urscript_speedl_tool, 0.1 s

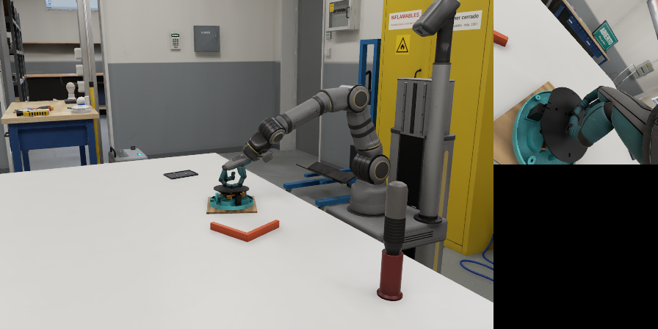R -51 395 1327, -10 99 4, -100 -10 -3, 0, tips 15 32 90, 16 47 91, 6 38 53. Base. Camera 448, 0 23 97, 100 1 0

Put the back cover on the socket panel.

speedl(in_tool([0.000, 0.000, 0.000, 0.00, 0.00, 0.00]), a=5)
rq_move(255)
set_thumb([0.000, 0.000, 0.000])
set_index([0.000, 0.000, 0.000])
set_middle([0.000, 0.000, 0.000])
set_base([0.000, 0.000, 0.00])
